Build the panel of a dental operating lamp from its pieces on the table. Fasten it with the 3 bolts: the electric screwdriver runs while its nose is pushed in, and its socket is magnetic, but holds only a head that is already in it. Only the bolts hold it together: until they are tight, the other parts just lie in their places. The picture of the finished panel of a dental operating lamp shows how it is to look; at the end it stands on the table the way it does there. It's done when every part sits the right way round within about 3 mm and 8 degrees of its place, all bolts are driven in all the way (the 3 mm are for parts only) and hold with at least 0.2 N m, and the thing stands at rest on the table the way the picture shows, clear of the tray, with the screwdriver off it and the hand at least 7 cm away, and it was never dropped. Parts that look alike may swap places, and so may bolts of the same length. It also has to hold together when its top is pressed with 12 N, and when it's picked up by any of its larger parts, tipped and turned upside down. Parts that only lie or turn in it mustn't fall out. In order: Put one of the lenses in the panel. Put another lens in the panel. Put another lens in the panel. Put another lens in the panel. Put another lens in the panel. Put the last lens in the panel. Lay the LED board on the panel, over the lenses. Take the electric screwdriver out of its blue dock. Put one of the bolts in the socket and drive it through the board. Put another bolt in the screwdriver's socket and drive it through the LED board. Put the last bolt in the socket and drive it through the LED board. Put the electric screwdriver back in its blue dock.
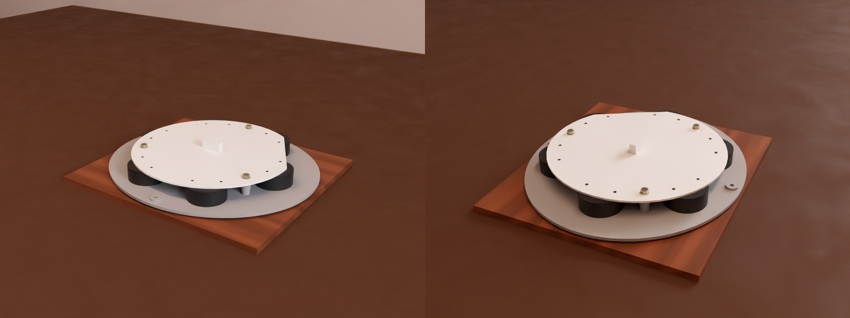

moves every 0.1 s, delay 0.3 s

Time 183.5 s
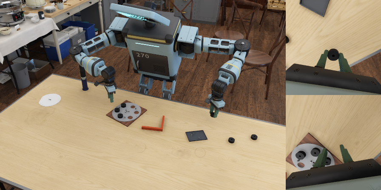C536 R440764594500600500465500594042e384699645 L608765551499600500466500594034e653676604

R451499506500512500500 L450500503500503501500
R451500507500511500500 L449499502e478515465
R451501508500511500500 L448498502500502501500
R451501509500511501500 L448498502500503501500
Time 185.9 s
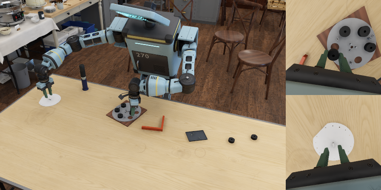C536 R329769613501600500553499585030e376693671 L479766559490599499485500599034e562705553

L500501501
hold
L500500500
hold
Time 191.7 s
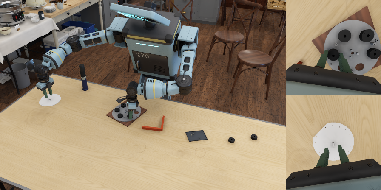C536 R329769613500600500554499584030e376693671 L477773560489599499485500599034e559708554

L502501501500499499500
hold
L502501500501500497500
L502502500501500495500
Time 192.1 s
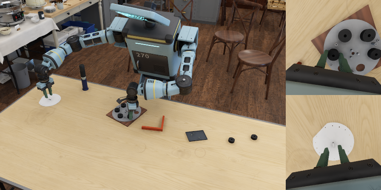C536 R329769613500600500554499584030e376693671 L477774560489599499485500599034e559709554

L501502500501500494500
L499502500501500494500
L499502500501500496500
hold
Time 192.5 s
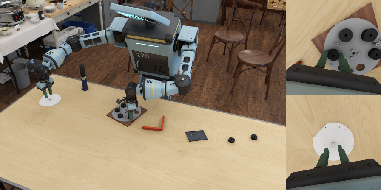C536 R329769613500600500554499584030e376693671 L477774560494600499485500599034e557708555

hold
L500501500500500500500
hold
hold
hold
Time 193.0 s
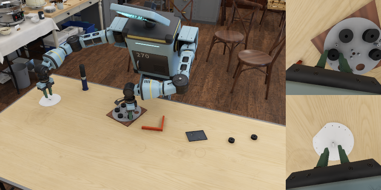C536 R329769613500600500554499584030e376693671 L477774560499600500484500599034e554708555

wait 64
L500501500500500500514
L500501500500500500511
hold
hold
hold
L499499500
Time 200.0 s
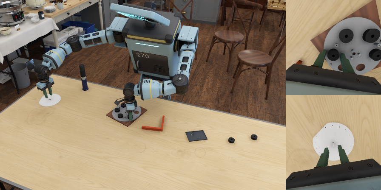C536 R329769613500600500554499584030e376693671 L477775560500600500484500599045e554708555

L499496500
L500490500
L501482500
L501472500
L511471497500500500504
L528479492
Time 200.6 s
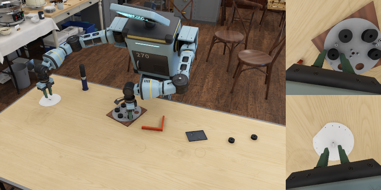C536 R329769613500600500554499584030e376693671 L477772560499600500485500599045e554706555

L540488486
L545495484
L546499483e545493497
L546500483
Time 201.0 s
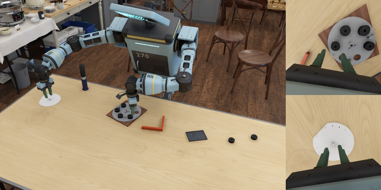C536 R329769613501600500554499584030e376693671 L485761557499600500484500599049e565701551

L547501483
L546502483
L545501483500500499505
L545501484
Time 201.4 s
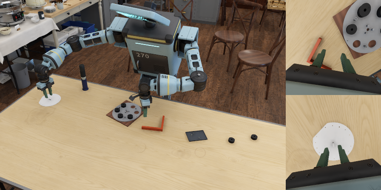C536 R329769613501600500554499584030e376693671 L503760550499600500485500599049e580699550

L546501483500500500503
L546501483
L546501483500500500504e535490515
L546501484
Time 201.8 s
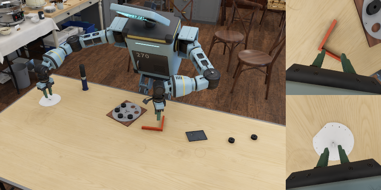C536 R329769613501600500554499584030e376693671 L523761542500600500485500599049e599697553

L547500483
L547500483
L546499483
L546499484500500500505
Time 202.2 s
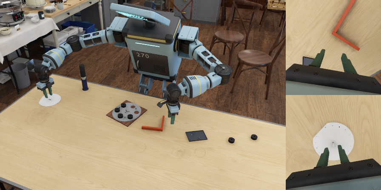C536 R329769613500600500554500584030e376693671 L544761534499600499485500599053e616693560

L547500484500500499503
L547501484
L546500484
L545499484500500500500
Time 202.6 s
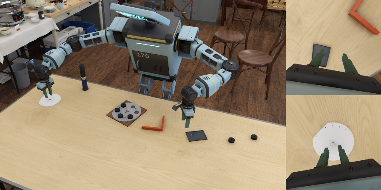C536 R329769613501600500554499584030e376693671 L567761526499600499485501599058e630689570

L545500485500500500503
L545500485
L545500485
L546500484
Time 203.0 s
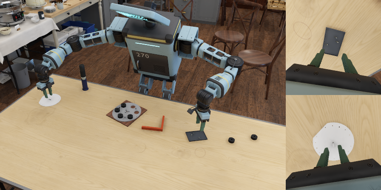C536 R329769613500600500554499584030e376693671 L585761519500600500485500599056e635688575

L546502484
L545504485
L539506487e499498498
L529509490500500500505
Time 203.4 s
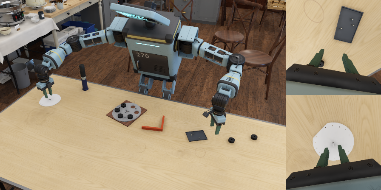C536 R329769613500600500554499584030e376693671 L605761512500600500485500599059e639686579

L518510493
L508508497
L502503498500500499497
hold
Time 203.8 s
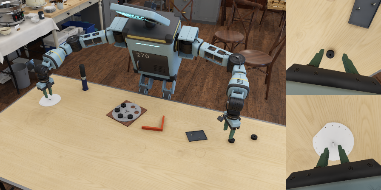C536 R329769613500600500554499584030e376693671 L623764506500600500485500599064e638687578

hold
hold
hold
hold
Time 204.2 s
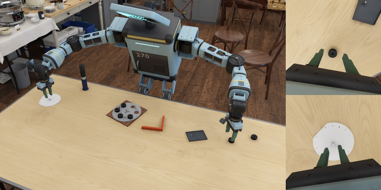C536 R329769613500600500554499584030e376693671 L624765505501600500485500599061e638687577

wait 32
L500501500500501500503
L502503501500503500500
L504505501500506500491
L506508502500512500500
L507511502500515500493
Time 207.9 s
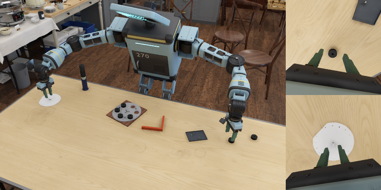C536 R329769613500600500554499584030e376693671 L624766505501600500486500599064e638687577

L508513502500514500500
L507514502500510500500
L504514501500505501500
L502513500
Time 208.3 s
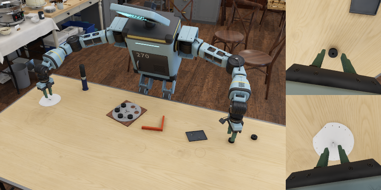C536 R329769613500600500554499584030e376693671 L626769506501600500502500600051e638688577

L501508500
L501503500499500499503
hold
L501500500500500500495
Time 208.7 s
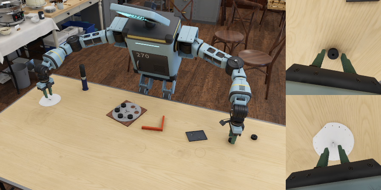C536 R329769613500600500554499584030e376693671 L628776506500600500511500599051e637691576

L501500500500499500466
hold
hold
hold
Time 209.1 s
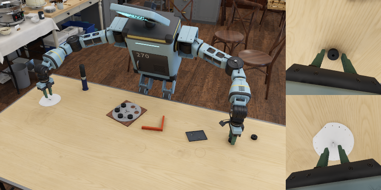C536 R329769613500600500554499584030e376693671 L629776506501600499511501599048e637691577

L500500500
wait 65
L500498500
L500492500
L498485501500501500500
L491475504501502501500
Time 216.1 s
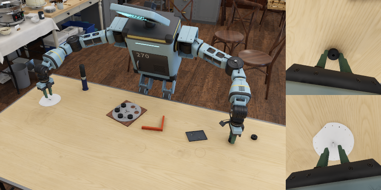C536 R329769613500600500554499584030e376693671 L629776506501600499511501599034e637690577

L481472508501503501500
L469482515501504501500
L459493519501505501500
L454499521501504501500
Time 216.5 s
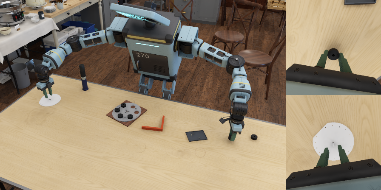C536 R329769613500600500554499584030e376693671 L626767507500600500513500599034e640687580

L453500520501504501500
L454501520501505501500
L454501520501505501500
L454501519500505501500e494501492
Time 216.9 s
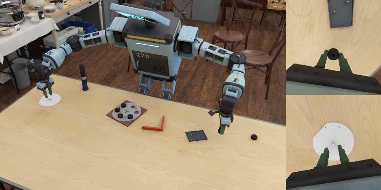C536 R329769613500600500554499584030e376693671 L611764515499600500518500598034e641686581

L454500519500504501500
L454498520501504501500
L454499522501505501500
L453500522501505502500
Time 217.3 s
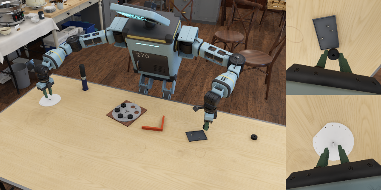C536 R329769613500600500554499584030e376693671 L590765524498600501526499597034e639687579

L453500522501504502500
L455500521500505501500e480506482
L455500520500505501500
L455499519500504501500
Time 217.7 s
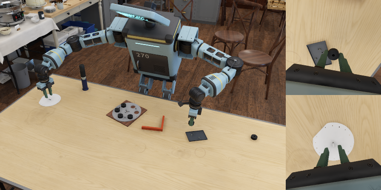C536 R329769613500600500554499584030e376693671 L570764534497600502532499595034e634690573

L455500520501504501500
L454500520501505501500
L454500521501505501500e466508480
L455500521500505501500
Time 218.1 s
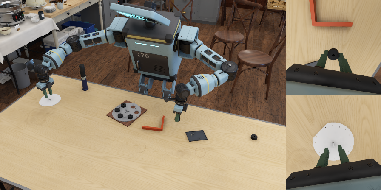C536 R329769613500600500554499584030e376693671 L547764544495600503539499592034e621695563

L454499521500505502500
L454499520500504502500
L454499520500504501500
L455499520500505501500
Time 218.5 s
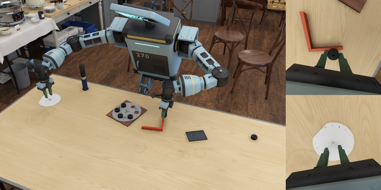C536 R329769613500600500554499584030e376693671 L530764553494600504545499589034e609698557

L455500520500505502500e456505492
Re500496499 L456501520500505502500
L460502519500504501500
L469504515500504501500
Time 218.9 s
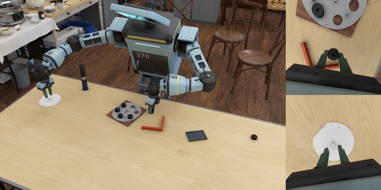C536 R329769613500600500554499584030e376693671 L507764563493600505552500585034e585703551

L478507511
L484509507500501501500
L490510505
L495507503
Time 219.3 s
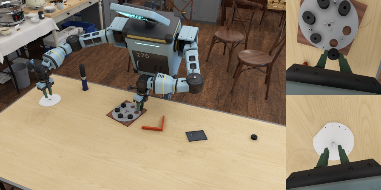C536 R329769613500600500554499584030e376692671 L492765571492600506557500582034e572704551

L498504502
hold
hold
hold
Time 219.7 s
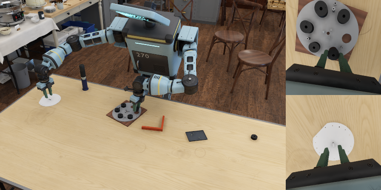C536 R329769613500600500554499584030e376692671 L487769573491599506558501582034e567707553

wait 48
L500504500
L501508500
L500509500
L499508499
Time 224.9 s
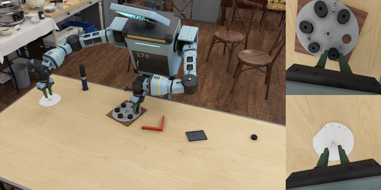C536 R329769613500600500554499584030e376692671 L487769573491599506558501582034e567707553

L499506500
L500504500
L501502500
L502501499
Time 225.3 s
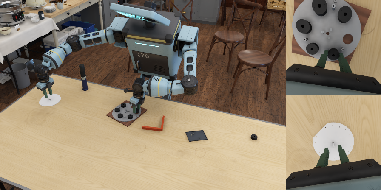C536 R329769613500600500554499584030e376692671 L487773573491599506558500582034e567709553

L502501499500500499500
L501501499499500498500
L501501499498500497500
L501502499497500496500
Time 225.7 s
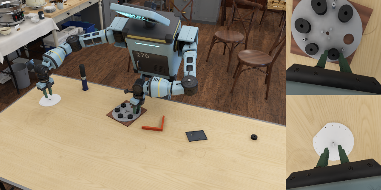C536 R329769613500600500554499584030e376692671 L487774573491599506558501582034e567709554

L501502500497500495500
L500502500497500495500
L500502501498500497500
L499502501499500499500
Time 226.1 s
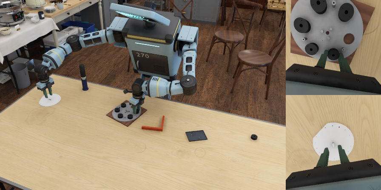C536 R329769613500600500554499584030e376692671 L488774573495600503558501581034e565709554

hold
L500501500
hold
hold
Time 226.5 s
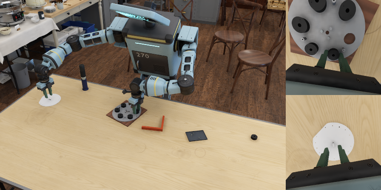C536 R329769613500600500554499584030e376692671 L488774573500600500558500582034e562708554

hold
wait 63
L500501500500500500515
L500501500500500500510
hold
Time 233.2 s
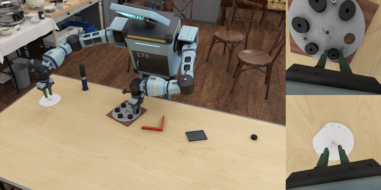C536 R329769613500600500554499584030e376692671 L488774573500600500558500582034e562708554

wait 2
L500499500
hold
L500494500
L500488500
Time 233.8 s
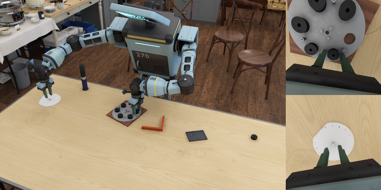C536 R329769613500600500554499584030e376692671 L488774573500600500558500582044e562708554

L501478500
L503470500500499500505
L516472494500497500500
L533482488501495500500
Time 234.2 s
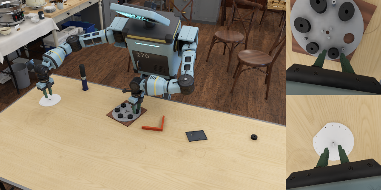C536 R329769613500600500554499584030e376692671 L488770573500600500558500582044e562706553

L545492485501494500500
L548498486500494499500
L548501486500494499500
L547501484500494500500
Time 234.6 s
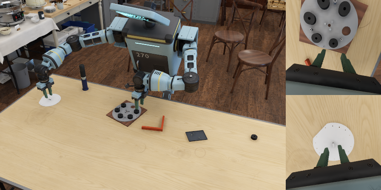C536 R329769613501600500554499584030e376692671 L495760570499600500554501584049e570701551

L547501483500495500500
L547501483500495500500
L547501483500494499500e545488515
L547500482500494499505
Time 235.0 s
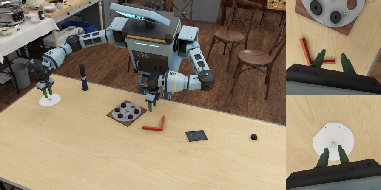C536 R329769613501600500554499584030e376692671 L519760562499600500545501589049e598698553

L547499483500494500500
L547499485500494500500
L548500485501494500500
L548500484500494500500
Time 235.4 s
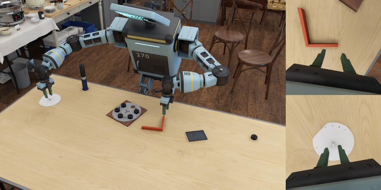C536 R329769613501600500554499584030e376692671 L537760555500600499539501592050e614695559

L547500484500495499500
L547500484500495499500
L547500483500494500500
L547501483500494500504
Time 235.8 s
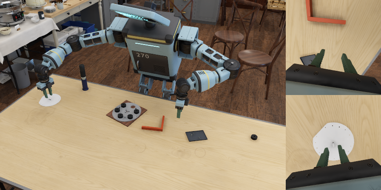C536 R329769613500600500554499584030e376692671 L561760546500600500529501596054e634689573

L547501485500494500500
L547501485500494500500
L547501485500494500500
L547501485500494499500
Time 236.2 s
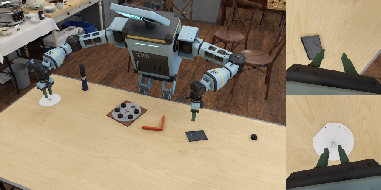C536 R329769613500600500554499584030e376692671 L579760540500600500522500598059e641686581

L547501484500494499500
L548501483500495500500
L548501483499495500500
L547500483499494500504
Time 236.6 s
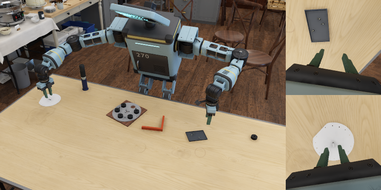C536 R329769613500600500554499584030e376692671 L603761532500600500512500599058e647682590

L547500484500494500500
L547502485500494499500
L546502486500494499500
L546500485500494500500
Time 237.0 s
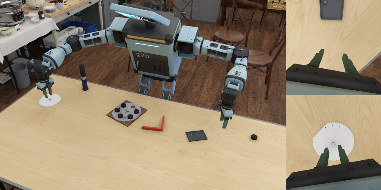C536 R329769613500600500554499584030e376692671 L624761524500600500503500600062e649681592

L545500484500494500500
L545503485500494499500
L538507488499495499500e490506484
L528510491499497499500
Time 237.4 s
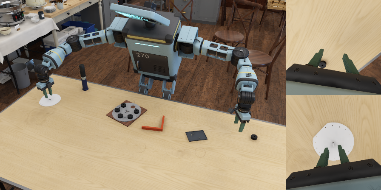C536 R329769613500600500554499584030e376692671 L642761518500600500495500600062e647682591

L517509494
L506508498
L501502499500499500500
hold
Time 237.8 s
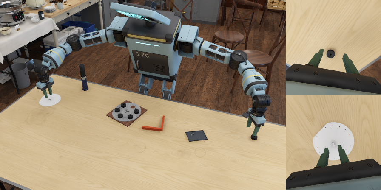C536 R329769613500600500554500584030e376691670 L658763512500600499488501599062e643685584

hold
hold
hold
hold
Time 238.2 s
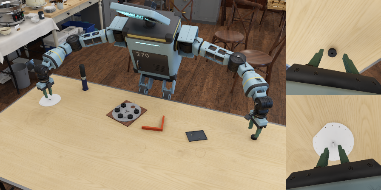C536 R329769613500600500554499584030e376691670 L660765512500600500487500599062e642687582

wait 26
L500501500500500500496
L502503500
L506507500500500500489
L508513500
L509518500
L507519501
